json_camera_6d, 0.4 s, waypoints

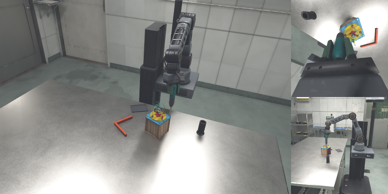R 151 -33 1140, 5 93 37, -89 21 -41, 30. Base. Camera 872, 5 -84 -54
{"arm": {"position": [0.151, -0.033, 1.140], "rotation": [0.456, 0.311, -0.834, -0.889, 0.210, -0.407], "gripper": 0.030}, "base": [0.000, 0.000, 0.000]}

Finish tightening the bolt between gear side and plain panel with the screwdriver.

{"arm": {"position": [0.151, -0.036, 1.138], "rotation": [0.456, 0.308, -0.835, -0.889, 0.207, -0.409], "gripper": 0.000}, "base": [0.000, 0.000, 0.000]}
